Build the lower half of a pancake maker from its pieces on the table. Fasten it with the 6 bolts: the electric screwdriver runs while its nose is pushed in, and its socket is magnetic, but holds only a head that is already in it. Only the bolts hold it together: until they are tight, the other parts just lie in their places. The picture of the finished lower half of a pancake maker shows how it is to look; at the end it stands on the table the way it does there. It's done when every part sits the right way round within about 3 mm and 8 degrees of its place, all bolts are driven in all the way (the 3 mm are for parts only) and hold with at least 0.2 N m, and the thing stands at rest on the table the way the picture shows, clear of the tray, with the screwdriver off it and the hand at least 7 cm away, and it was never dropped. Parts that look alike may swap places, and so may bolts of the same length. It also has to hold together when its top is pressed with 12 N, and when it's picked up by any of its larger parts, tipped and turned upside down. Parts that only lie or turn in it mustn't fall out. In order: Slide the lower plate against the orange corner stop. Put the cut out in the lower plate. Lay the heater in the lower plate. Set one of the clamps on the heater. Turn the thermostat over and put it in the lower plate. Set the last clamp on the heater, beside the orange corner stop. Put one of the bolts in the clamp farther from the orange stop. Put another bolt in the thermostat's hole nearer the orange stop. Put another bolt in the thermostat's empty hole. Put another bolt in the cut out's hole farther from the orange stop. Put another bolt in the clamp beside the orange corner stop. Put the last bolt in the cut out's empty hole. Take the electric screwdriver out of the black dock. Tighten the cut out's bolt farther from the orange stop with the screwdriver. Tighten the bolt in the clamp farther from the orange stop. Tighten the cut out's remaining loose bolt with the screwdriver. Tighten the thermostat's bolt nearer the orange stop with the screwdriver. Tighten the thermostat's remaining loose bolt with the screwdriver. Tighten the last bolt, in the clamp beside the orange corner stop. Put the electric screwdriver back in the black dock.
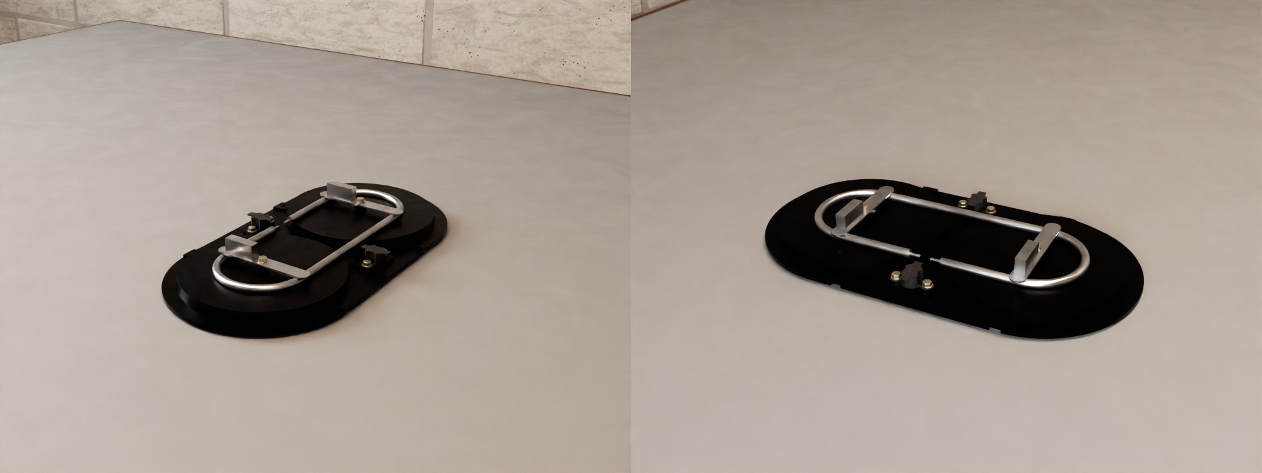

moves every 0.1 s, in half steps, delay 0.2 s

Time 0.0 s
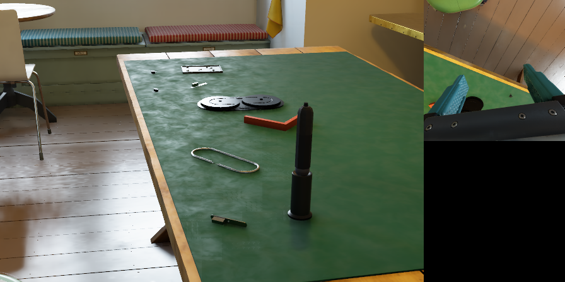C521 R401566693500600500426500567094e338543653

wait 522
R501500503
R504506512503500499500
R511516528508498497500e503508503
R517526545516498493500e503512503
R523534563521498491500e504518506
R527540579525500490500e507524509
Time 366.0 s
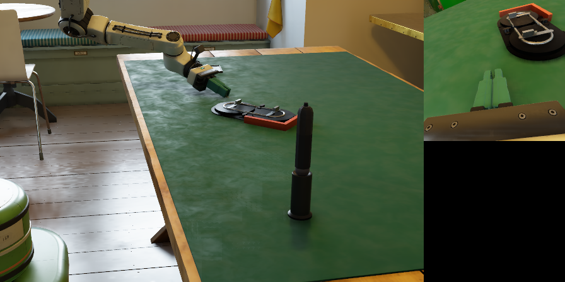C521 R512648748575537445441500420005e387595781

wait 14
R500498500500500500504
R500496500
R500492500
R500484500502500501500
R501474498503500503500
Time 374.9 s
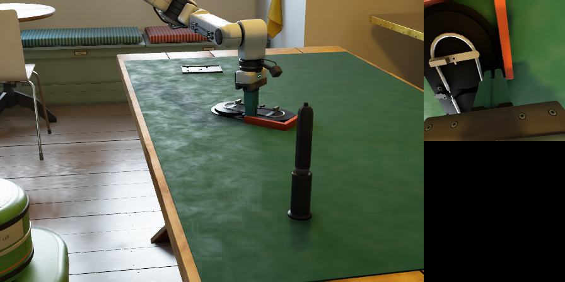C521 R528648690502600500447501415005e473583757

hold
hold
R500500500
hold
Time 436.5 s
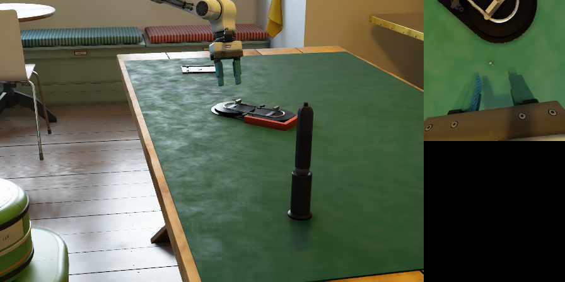C521 R514640745507595468402500479046e434562799

R502498494509568499494
R502500494509568499500
R504500495510568497494
R504500495508568497500
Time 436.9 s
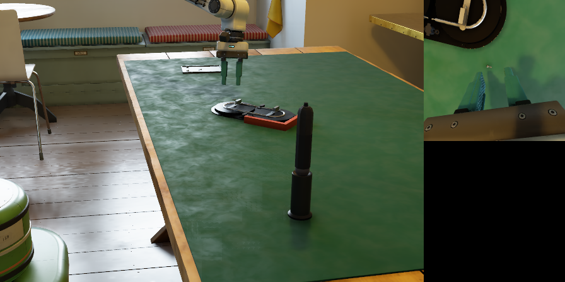C521 R514640744495596474402500521034e443558797

R503500497508568497494
R503500497507568494500
R504500495505570493497
R503498497505570493500
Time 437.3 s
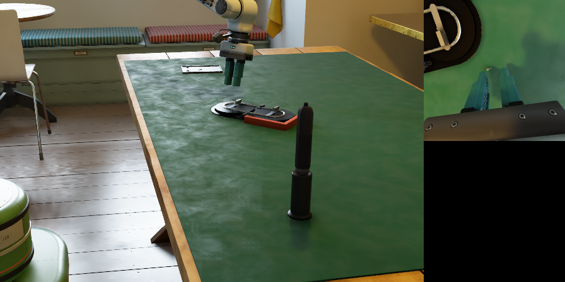C521 R515640743486598486428500569022e454552793

R504500495505568493500e520490488
R502502494504568491500
R502506494504568491500
R502508494502568490500
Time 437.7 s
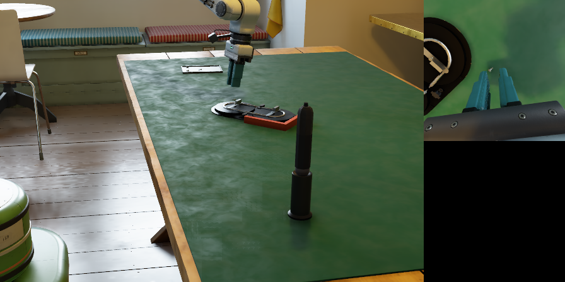C521 R516640743486599495464500593019e458550791

R502512494500568489500
R501518496500568489500
R504520495499566491500e500504500
R504518495497560492500
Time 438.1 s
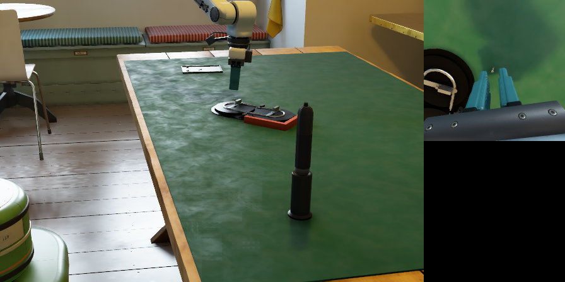C521 R516642742493600501513500599019e460548790

R501516496497548492500
R501510496498534495500
R501508498497522497500
R503504499499510497500
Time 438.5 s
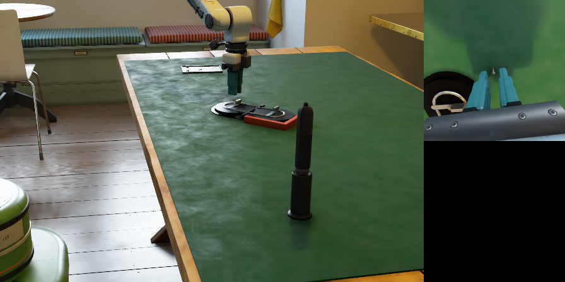C521 R517647741499600501552500585019e460548790

hold
hold
hold
hold
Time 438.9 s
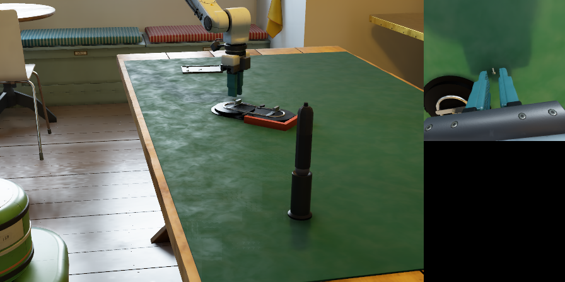C521 R517647740500600500556500583019e459548790

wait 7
R500498500500500500494
R500500500
R500504500
R498508499500500500495
R498508499
R498510499
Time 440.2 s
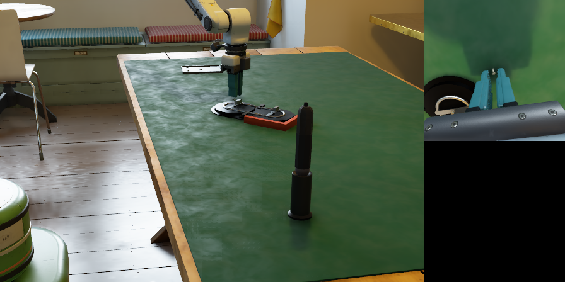C521 R517648740500600500556500583012e460548790

R498514499
R498514499
R498512499
hold
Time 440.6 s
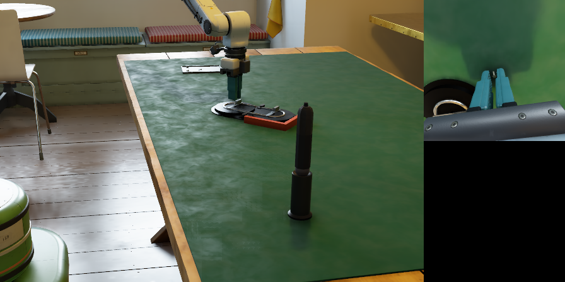C521 R517650740500600500556500583012e460550790

R500502500
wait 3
R500500500500500500497
hold
hold
R500500500500500500507
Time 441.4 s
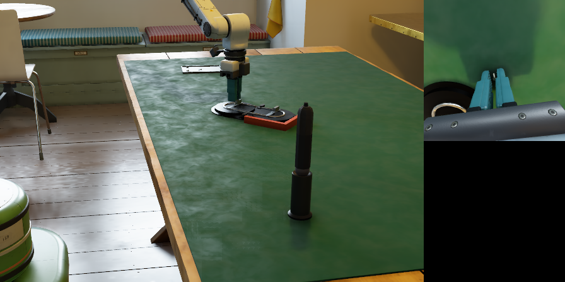C521 R517652740500600500556500583012e460551789

R500500500500500500497
hold
hold
hold
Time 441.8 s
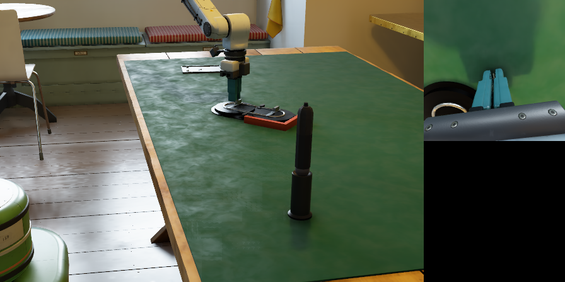C521 R517652740500600500556500583007e460551789

hold
hold
hold
R500500500500500500507
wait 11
R500496500
R500492500
R500484500500498500500
R498476499500494500500
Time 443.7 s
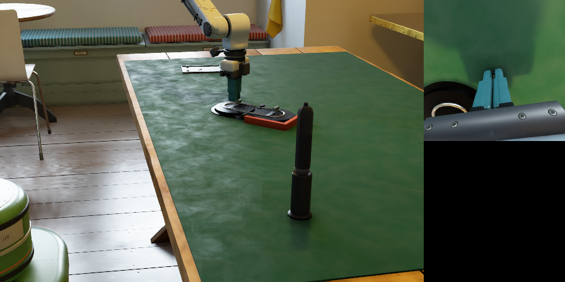C521 R517651740500600500556500583006e460551790

R498472499500486500500
R497474501500472500500
R496482505500458500500
R495490507500444500500e482518508
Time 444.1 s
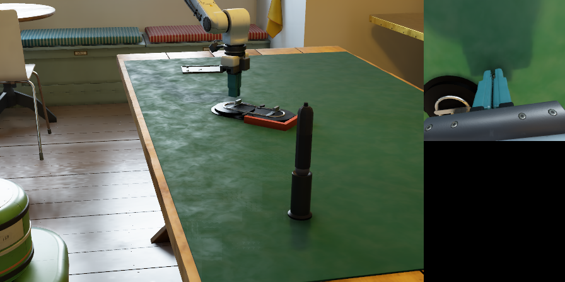C521 R517647740500600500552500585006e459548790

R495498507500434500500
R495502507500430500500
R495502507500430500500
R495502507500428500500
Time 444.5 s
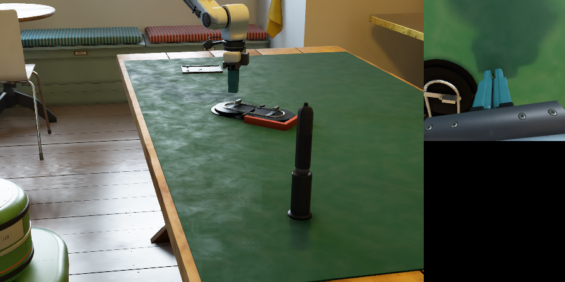C521 R516645742500600500510500599006e455552792

R495502507500428500500e479532505
R495502507500428500500
R495502507500428500500
R495502507500428500500
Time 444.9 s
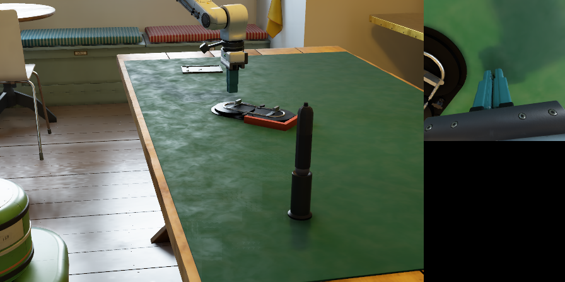C521 R515645743500600500466500594006e452556793

R495502507500428500500
R495502507500428500500e477534498
R495500507500428500500
R493502506500428500500
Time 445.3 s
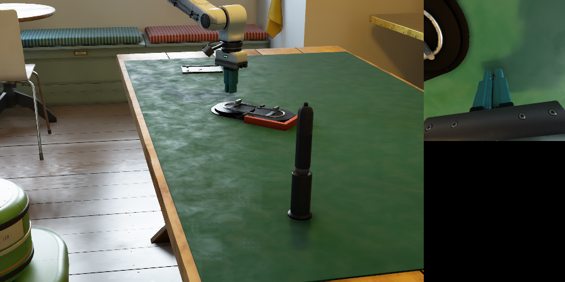C521 R514646745500600500423500564006e448562793

R495502509500428500500
R495502507500430500500
R495502507500430500500e479536492
R495502509500428500500
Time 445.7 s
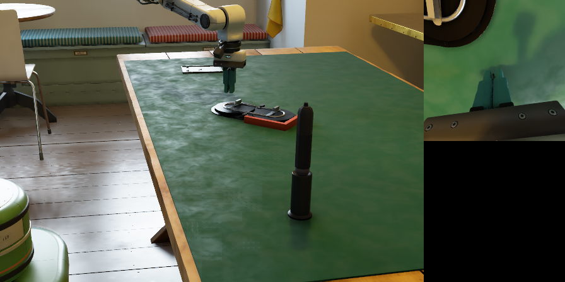C521 R513646746500600500401500511006e442570793

R495502507500428500500
R495502507502432501500
R496506505502440501500e484534487
R496510505500452500500
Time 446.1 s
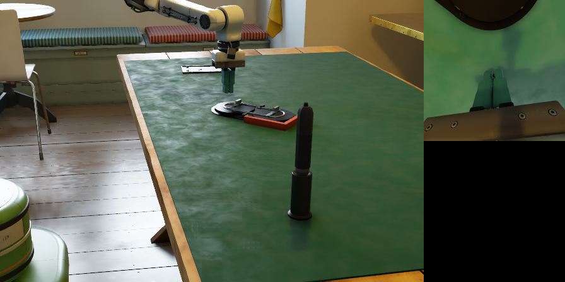C521 R512647748500600500406500467006e439576791

R499514504501466498500
R499516502500480500500
R498516499500492500500
R499512497500498500500
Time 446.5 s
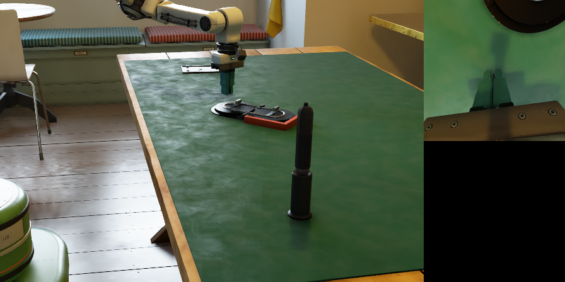C521 R511649749500600500424500435006e436582788

R498508499
hold
hold
hold
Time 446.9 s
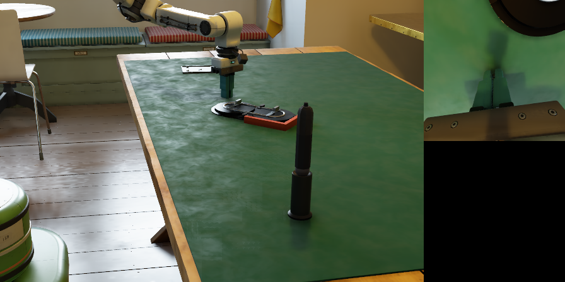C521 R511651749500600500426500433006e435583788

hold
R500500500500500500514
R500500500500500500508
hold
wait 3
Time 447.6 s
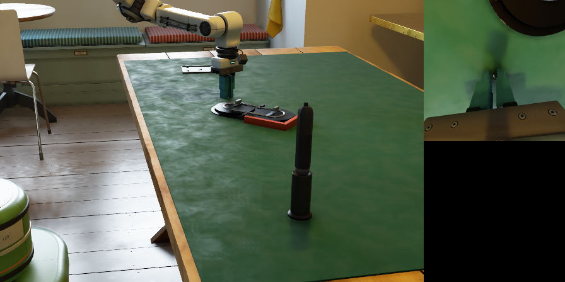C521 R511652749500600500426500433017e435583788

hold
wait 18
R500498500
R501494498494500493500
R501490498485500488508
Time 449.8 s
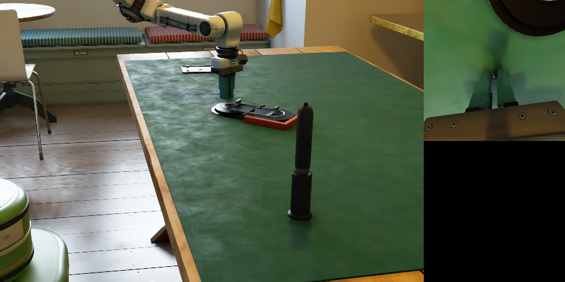C521 R511651749500600500426500433014e435583788

R500490500471500476500
R501492498458500464500
R501492498452500458500
R501492496449500454500
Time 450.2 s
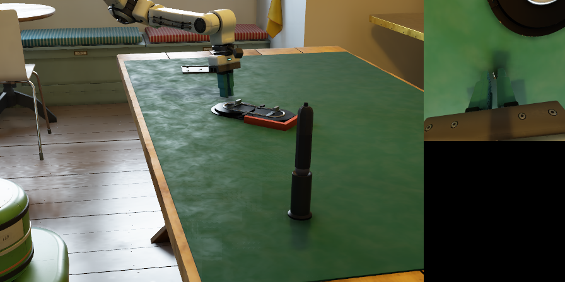C521 R511650749512598486426500433014e428585789

R501492498447500454500e391548466
R501492498447498454500
R503492499449498454500
R503492499453500456500
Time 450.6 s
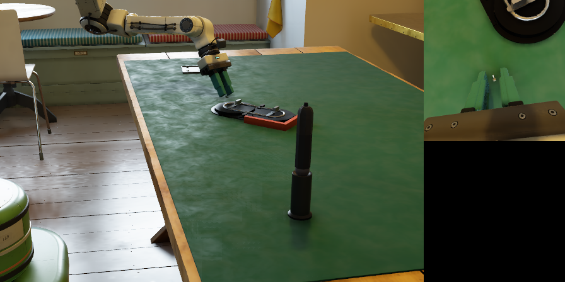C521 R511649748541578453426499433022e404594786

R500494500461500463500
R500494500470500473500
R500496500482500485500
hold
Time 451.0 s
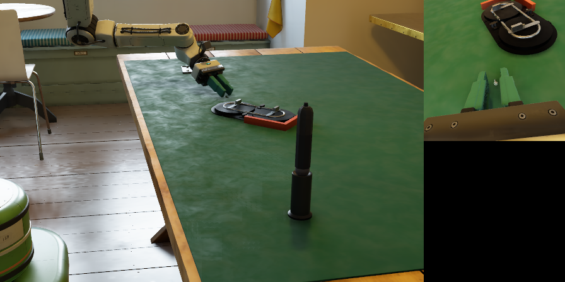C521 R512647748561543433426500432022e393603775

hold
hold
hold
hold
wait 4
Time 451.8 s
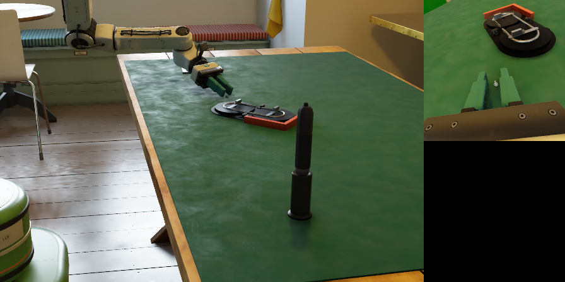C521 R512647748562539432426500433022e393604774

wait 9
R500502500499488497500
R499504502497476497500e463520464
R497502501497478497500
hold
R500500500
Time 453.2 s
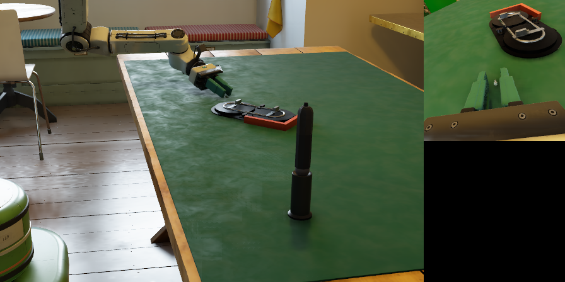C521 R511648748570537439435500424022e387607769

hold
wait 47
R500500500500498500497
R500500500500498500509
hold
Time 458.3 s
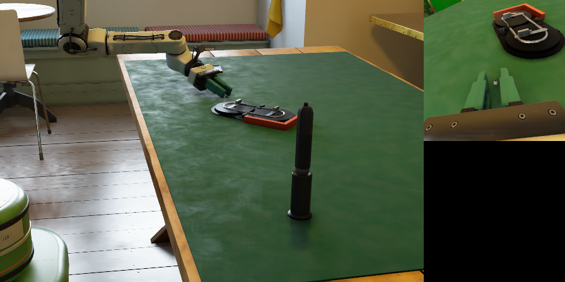C521 R511648748571537440435500424022e387607769

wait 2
R500498500500500500497
R500498500500500500496
R500500500500500500509
hold
R500500500500500500497
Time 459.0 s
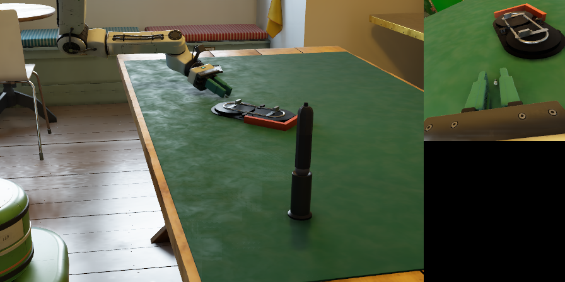C521 R512648748571537441436500423021e387607768

hold
hold
hold
R500500500500500500509
R500500500500500500497
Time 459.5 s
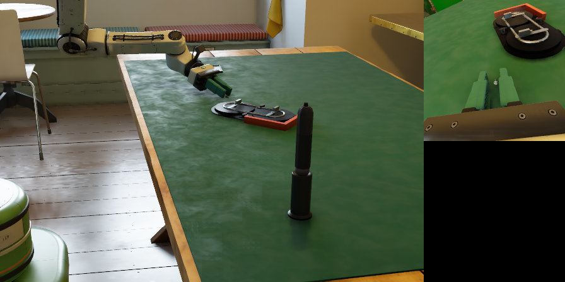C521 R512648748571537441436500423020e387607768

hold
hold
R498498499500500500497
R498498499500500500497
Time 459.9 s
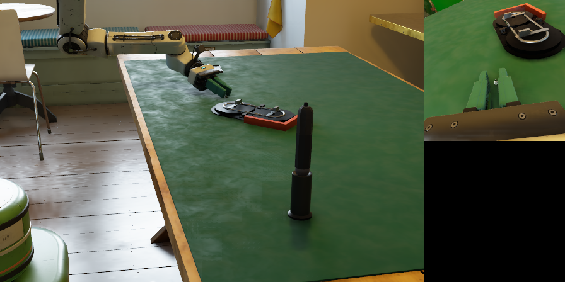C521 R512648748571537441436500423018e387607768

hold
hold
hold
R501500498500500500497
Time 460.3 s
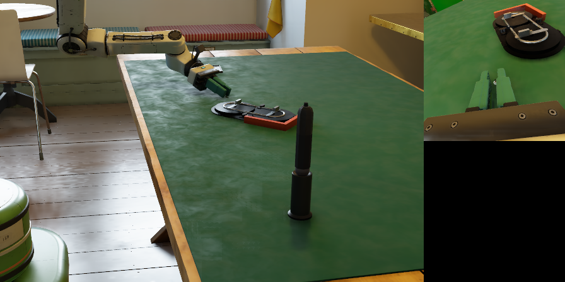C521 R511648748571537441436500423011e387607768

hold
R500500500500500500497
hold
hold
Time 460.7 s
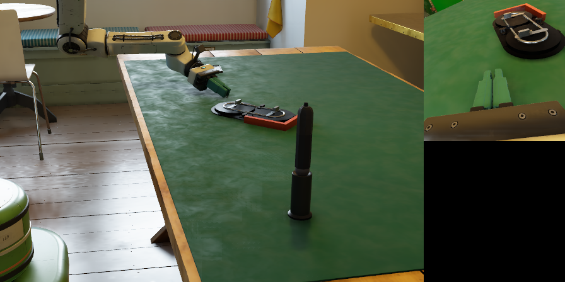C521 R511648748571537441436500423001e387607768

hold
hold
hold
hold
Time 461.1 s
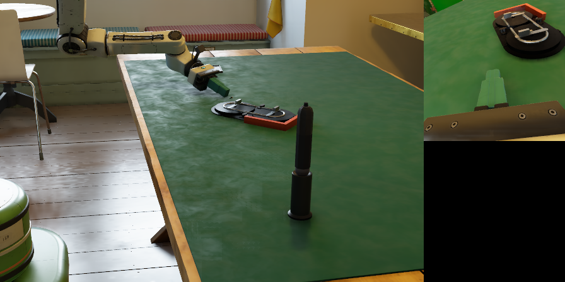C521 R511648748571537441436500423000e387607768

hold
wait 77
R500498500
R500494500
R500488500
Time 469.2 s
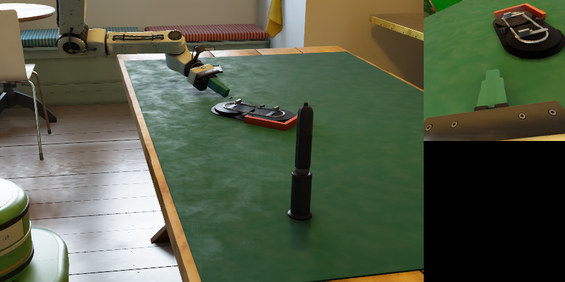C521 R511648748571537441436500423000e387607768

R500484500504502506500
R500480500510504513519
R501482498521508523500
R499486497528510532500
